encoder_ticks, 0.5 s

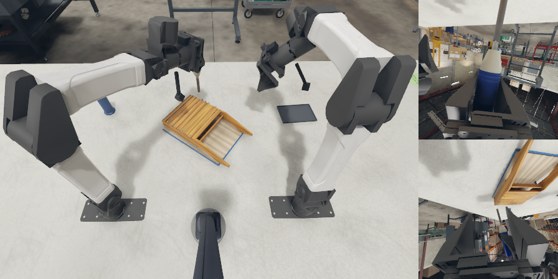R joints 4 16 77 69 53 -63, 448 -198 937, 20 62 -76, -96 29 -1, 70. L joints 32 5 103 1 89 -2, 493 28 990, 79 -52 -32, 55 83 2, 37. Camera -90 -1 1392, 55 -1 -84, -2 -100 0
2097,2235,2919,2836,2647,1330,70,2410,2104,3219,2057,3056,2030,37

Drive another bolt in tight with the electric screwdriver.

2097,2235,2919,2836,2647,1330,70,2418,2109,3220,2066,3056,2034,26
